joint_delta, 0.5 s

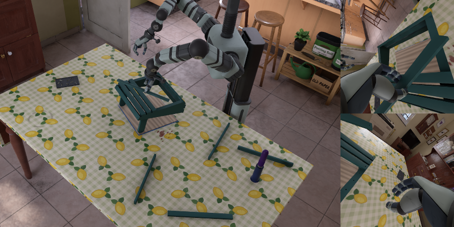R joints 122 47 68 119 69 15 -21, 504 -201 278, -1 0 -100, 100 0 -1, 24, tips 13 21 105, 19 58 105, 5 58 105, -8 33 55. L joints 135 19 32 104 18 -29 -120, 500 114 243, 38 22 -90, 35 86 36, 21, tips 12 -21 104, 20 -54 105, 5 -54 105, -8 -36 47. Torso joints 763. Base. Camera 686 1559 1449, -16 -71 -69, -98 16 7

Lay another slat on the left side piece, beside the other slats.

Rt500500500i500500500m500501500r500500500 L493408510470499410375485t501483495i499508498m500508497r500500500 B500500500
